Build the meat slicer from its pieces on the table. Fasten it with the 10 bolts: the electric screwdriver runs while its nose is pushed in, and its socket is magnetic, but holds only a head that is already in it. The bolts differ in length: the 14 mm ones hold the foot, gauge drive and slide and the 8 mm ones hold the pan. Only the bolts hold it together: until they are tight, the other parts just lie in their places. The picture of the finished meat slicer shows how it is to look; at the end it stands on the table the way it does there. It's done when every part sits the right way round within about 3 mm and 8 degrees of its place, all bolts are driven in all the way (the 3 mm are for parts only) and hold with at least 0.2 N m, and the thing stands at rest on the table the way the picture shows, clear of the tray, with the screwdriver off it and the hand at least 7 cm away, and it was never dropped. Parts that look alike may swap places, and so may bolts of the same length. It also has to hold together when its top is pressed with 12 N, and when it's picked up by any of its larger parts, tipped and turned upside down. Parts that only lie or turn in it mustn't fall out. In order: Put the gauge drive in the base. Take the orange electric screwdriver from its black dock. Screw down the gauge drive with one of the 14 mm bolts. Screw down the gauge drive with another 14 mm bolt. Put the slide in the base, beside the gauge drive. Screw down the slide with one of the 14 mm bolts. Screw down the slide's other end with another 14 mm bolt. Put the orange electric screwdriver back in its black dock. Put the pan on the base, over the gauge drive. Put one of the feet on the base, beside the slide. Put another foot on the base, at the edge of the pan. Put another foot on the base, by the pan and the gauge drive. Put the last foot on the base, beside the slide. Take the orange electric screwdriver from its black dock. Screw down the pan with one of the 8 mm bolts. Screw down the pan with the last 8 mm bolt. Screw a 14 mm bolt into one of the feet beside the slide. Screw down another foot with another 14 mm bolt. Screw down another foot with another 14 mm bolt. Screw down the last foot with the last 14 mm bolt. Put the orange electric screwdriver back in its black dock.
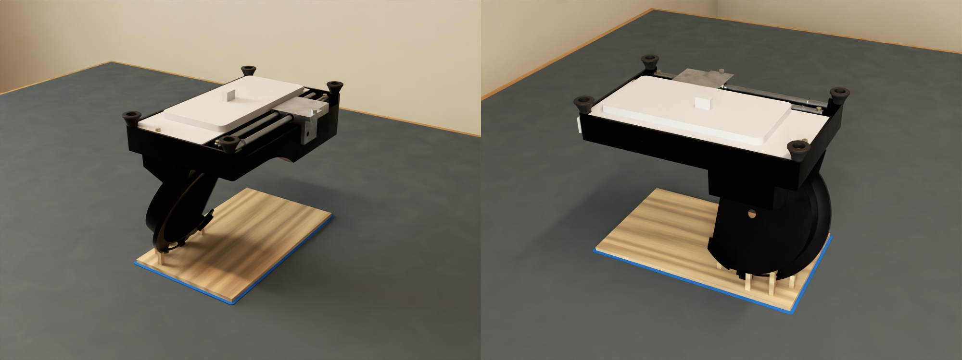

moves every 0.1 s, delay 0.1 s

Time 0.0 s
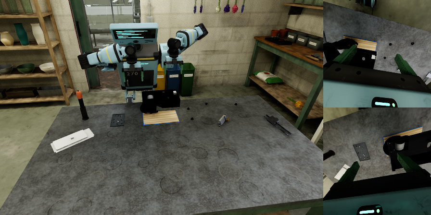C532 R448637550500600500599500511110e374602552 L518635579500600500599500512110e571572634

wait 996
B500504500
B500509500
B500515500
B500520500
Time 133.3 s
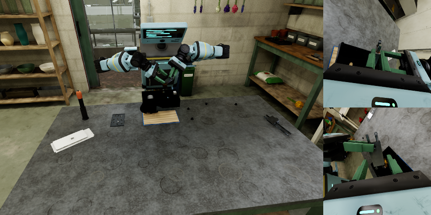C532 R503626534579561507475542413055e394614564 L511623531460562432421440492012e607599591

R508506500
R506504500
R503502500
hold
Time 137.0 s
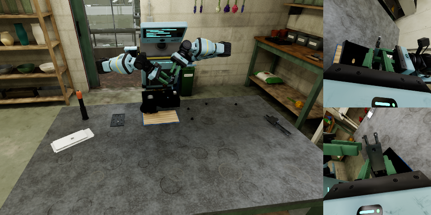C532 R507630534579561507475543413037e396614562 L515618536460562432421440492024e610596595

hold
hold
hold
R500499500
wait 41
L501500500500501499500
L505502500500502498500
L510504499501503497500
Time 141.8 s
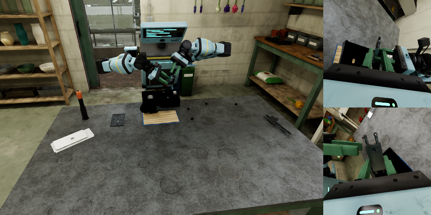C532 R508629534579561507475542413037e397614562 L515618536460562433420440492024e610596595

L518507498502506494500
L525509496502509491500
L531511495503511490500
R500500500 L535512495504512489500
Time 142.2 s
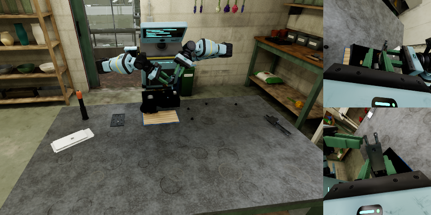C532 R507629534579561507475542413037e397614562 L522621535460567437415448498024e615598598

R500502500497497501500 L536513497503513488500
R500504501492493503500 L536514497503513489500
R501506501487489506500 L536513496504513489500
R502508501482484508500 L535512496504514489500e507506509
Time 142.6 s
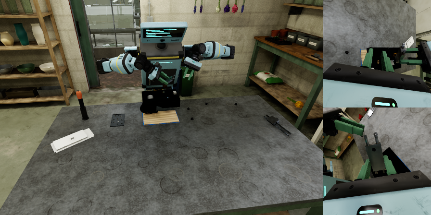C532 R507630534577563508479537410037e397614562 L538627533461576449408462513024e621604603

R502509501479480509500e515492496 L536512495504515490500
R502509501478478510500 L536512496504515491500e506507505
R502508501478476510500e517490496 L536510496503515492500
R502510501480475510500 L534511495503514492500e503502502
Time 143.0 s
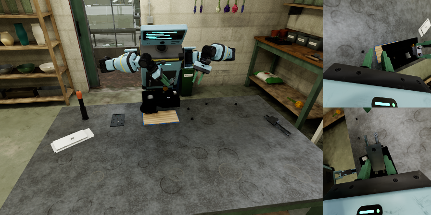C532 R508635535565576507503506400037e403611560 L554632531463585462409475532024e624608606

R502513500482475511500 L531514496504513492500
R502507500482474511500 L525507496502511494500
R501512502483472512500 L519509498502507496500
R501509501485471511500 L511502499501504498500
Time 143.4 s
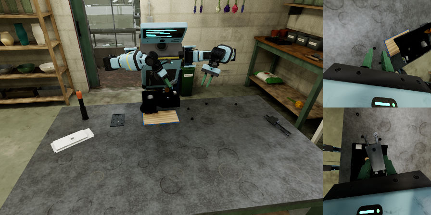C532 R509639535548587506543482411037e412608558 L568637529466590473414482549024e625609607

R501509501487471511500 L505501500
R501508501488471511500
R500508502489470511500
R500509502490470512500
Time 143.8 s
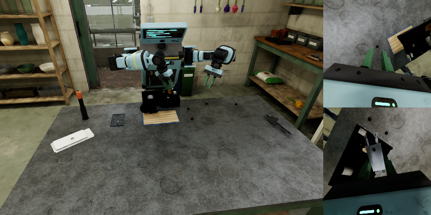C532 R510644536530595504579478444037e421606557 L571638529467591475416483552024e625610607

R501509501492470512500
R501509501494470512500
R501510501496473511500
R501512500497478508500
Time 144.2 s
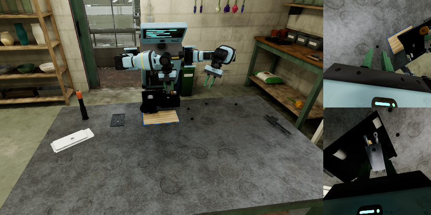C532 R510648536510599502599490489037e431605556 L571638529467591475416484552024e625610607

R500514500498485505500
R500513500499492503500
R500509500
R500506500
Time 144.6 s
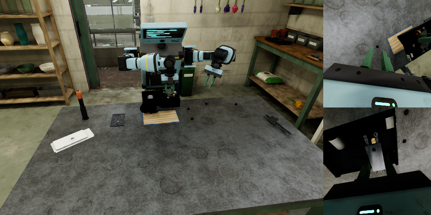C532 R510654536501600500599499513037e435607556 L571638529467591475416484552024e625610607

R500503501500500500500
hold
hold
hold
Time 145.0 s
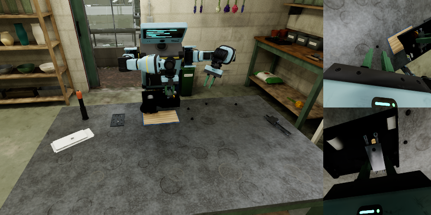C532 R510655536500600500599500514037e435608556 L571638529467591475416484552024e625610607

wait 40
R500500500
R500503500
R500507500
R500509500
R499511500
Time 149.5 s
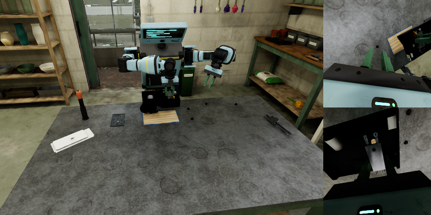C532 R510658536500600500599500514037e435609555 L571638529467591475416484552024e625610607

R500511500
R500510500
R500509500
R500508500
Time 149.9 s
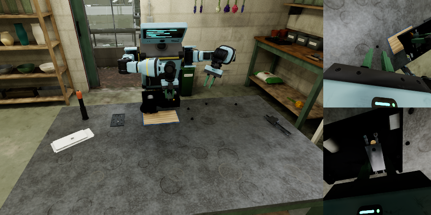C532 R510663536500600500599500514037e435612555 L571638529467591475416484552024e625610607

R500506500e500499500
R500504500
hold
hold
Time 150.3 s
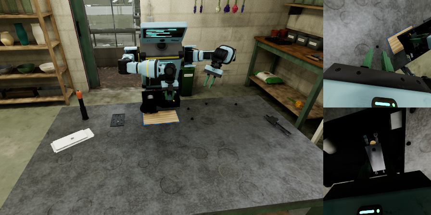C532 R510665536500600500599500514037e435612555 L571638529467591475416484552024e625609607

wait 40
R500500500
R500501500501500500500
R500502500501500497500
R500503501501500494500
R500503501500500496500
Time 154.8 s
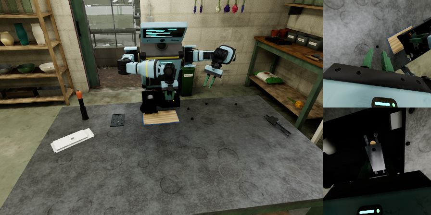C532 R510665536504600500599496514037e434613555 L571638529467591475416484552024e625609607

R500503501499500502500
R500502500500500507500
R500502500501499510500
hold
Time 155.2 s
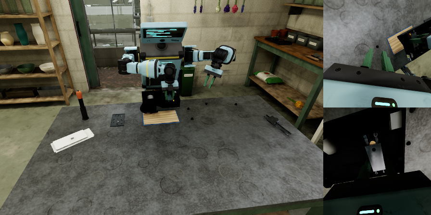C532 R510665536499600499599501513037e435612555 L571638529467591475416484551024e625609607

R499502501500501501500
R499502501500500495500
R500502500499499491500
R500501500500499492500
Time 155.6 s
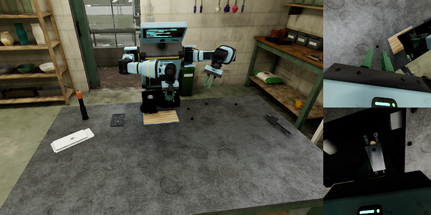C532 R510665536501600500599499513037e436612555 L571638529467591475416484552024e625609607

R500501499501500496500
R500501500501500503500
R500502500500499508500
R500502500498499509500
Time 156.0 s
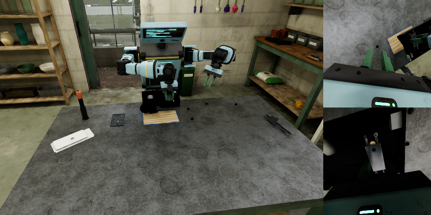C532 R510666536502600501599498513037e433614555 L571638529467591475416484551024e625609607

R500501500497499506500
R500502500499499500500
R500502500501500495500
R500502500502499492500
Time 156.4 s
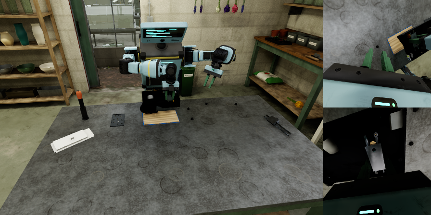C532 R510666536497600499599503513037e437612555 L571638529467591475416484552024e625609607

R500502501503499492500
R500501500501499496500
R500502500499500502500
R500502499498500507500
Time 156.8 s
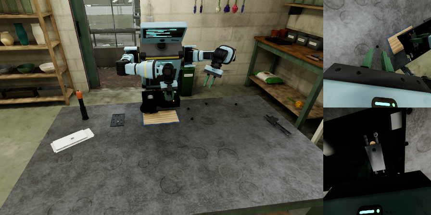C532 R510666536505600500599495513037e432614555 L571638529467591475416484552024e625609607

R500502499498499509500
R500501500499499504500
R500501500500499497500
R500502500
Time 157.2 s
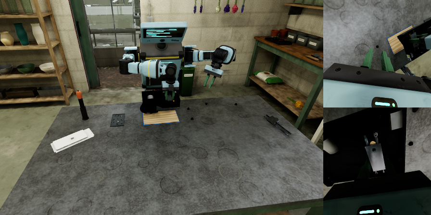C532 R510666536498600499599502513037e437612555 L571638529467591475416484552024e625609607

R500502500500499498500
hold
hold
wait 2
Re502532497
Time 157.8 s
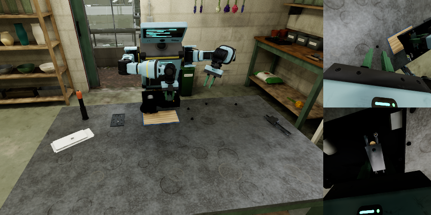C532 R510666536501600500599499513037e435613555 L571638529467591475416484552024e625609607

hold
hold
hold
hold
hold
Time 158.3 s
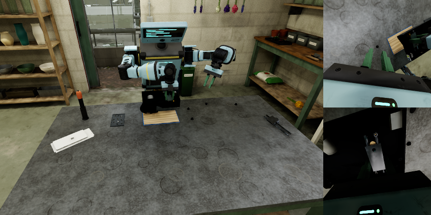C532 R510666536501600500599499513037e435621554 L571638529467591475416484552024e625609607

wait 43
R500501500
hold
R500499500
R500498500500500500500
R501497500
R501496500499499500500
R500497500498499500500
R500499500
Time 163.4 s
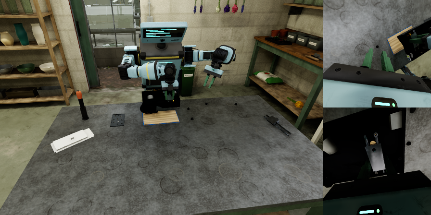C532 R510665536501600499599500514037e435620554 L571638529467591475416484552024e625609607

hold
hold
R500500500
R500500500
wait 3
R500500499
R500501499501500499500
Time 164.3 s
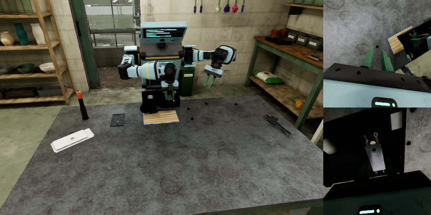C532 R510665536501600498599500514037e435620554 L571638529467591475416484552024e625609607

R500502500501499496500
R500503501501499494500
R500502501499500497500
R500502501498501503500
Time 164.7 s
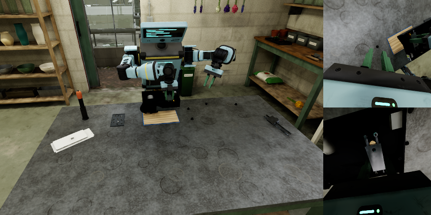C532 R510665536506600498599495514037e433622554 L571638529467591475416484552024e625609607

R500502500499500508500
R500502500501499510500
hold
R500502501500500500500
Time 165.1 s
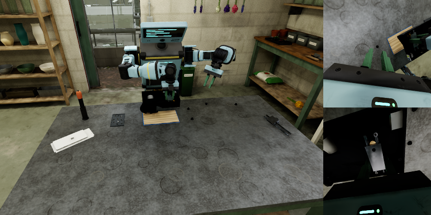C532 R510665536496600497599505514037e438620554 L571638529467591475416484552024e625609607

R500502501500500494500
R500502500500499490500
R500502500501499493500
R500502499502500498500
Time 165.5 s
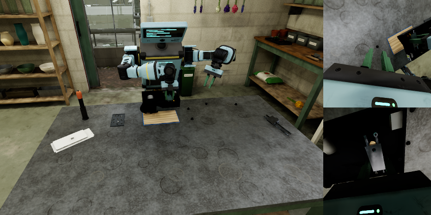C532 R510665536504600497599497514037e433621554 L571638529467591475416484552024e625609607

R500502500501500504500
R500502501500500508500
R500502500499500508500
R500502500498499505500
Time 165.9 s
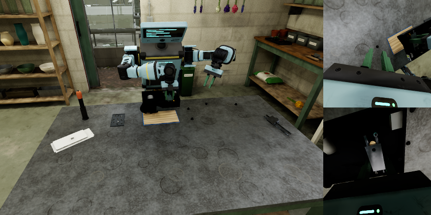C532 R510665536500600498599500514037e436620554 L571638529467591475416484551024e625609607

R500502500500500500500
R500502500502500495500
R500502500503499492500
R500502501503499492500
